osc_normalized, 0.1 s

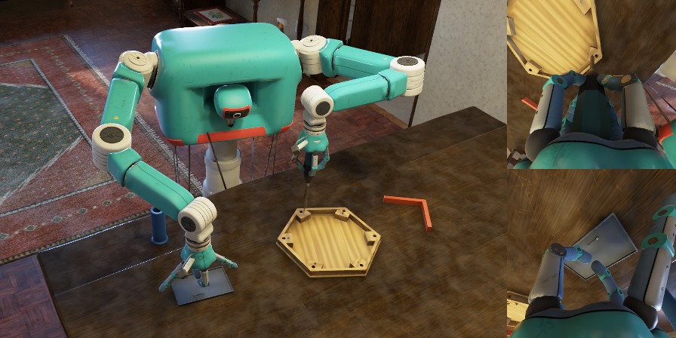R 569 -203 58, 0 0 -100, -99 -15 0, 5, tips 0 -9 111, 96 0 109, 0 9 111, -97 0 108. L 358 165 198, 0 1 -100, -16 -99 -1, 26, tips 0 20 121, 20 0 122, 0 -20 122, -20 0 122. Base. Camera 1527 -386 1104, -77 25 -58, 28 96 4

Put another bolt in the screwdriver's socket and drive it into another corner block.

[0.000, 0.000, 0.000, 0.000, 0.000, 0.000, 0.92, 0.000, 0.000, 0.000, 0.000, 0.000, 0.000, 0.000, 0.000, 0.000, 0.000, 0.000, 0.000, 0.000, 0.000, -0.008, 0.000, 0.000, 0.000, 0.82, 0.000, 0.000, 0.000, 0.000, 0.000, 0.000, 0.000, 0.000, 0.000, 0.000, 0.000, 0.000, 0.000, 0.000, 0.000]
